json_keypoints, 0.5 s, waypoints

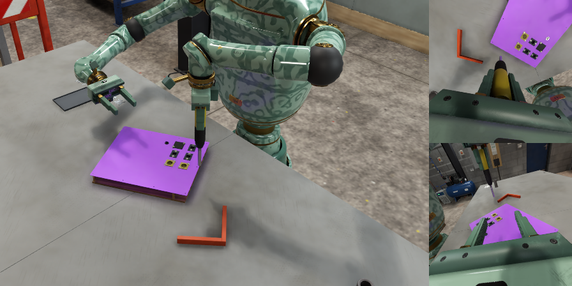R 494 -169 175, 0 98 -20, 100 0 0, 60. L 452 134 260, 0 1 -100, -69 -72 0, 30. Base. Camera 1139 833 972, -57 -53 -63, -71 71 4
{"right": {"points": [493.6, -286.9, 199.0, 454.0, -169.2, 175.4, 533.8, -169.4, 175.3]}, "left": {"points": [452.8, 133.0, 380.4, 435.1, 116.1, 260.3, 469.7, 151.9, 260.5]}, "base": [0.0, 0.0, 0.000]}

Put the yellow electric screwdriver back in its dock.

{"right": {"points": [493.4, -287.0, 199.0, 453.9, -169.3, 175.4, 533.7, -169.5, 175.4]}, "left": {"points": [445.6, 332.2, 391.2, 431.4, 318.9, 271.1, 459.0, 347.5, 271.3]}, "base": [0.0, 0.2, 0.000]}
